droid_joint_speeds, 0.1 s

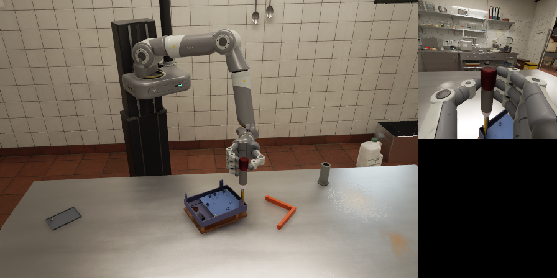R joints -39 74 -14 94 -128 90 -127, 725 57 218, 76 -65 2, -65 -76 0, 27, tips 0 -24 175, 30 26 178, 0 26 178, -30 24 177. Torso joints 879. Base. Camera 1544 -600 883, -75 47 -47, 53 84 -2

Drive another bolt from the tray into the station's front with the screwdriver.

[0.00, 0.03, 0.00, -0.03, 0.01, 0.00, 0.00, 0.92, 0.000, 0.000, 0.000, 0.000, 0.000, 0.000, 0.000, 0.000, 0.000, 0.000, 0.000, 0.000, -0.001, 0.000, 0.000, 0.00]
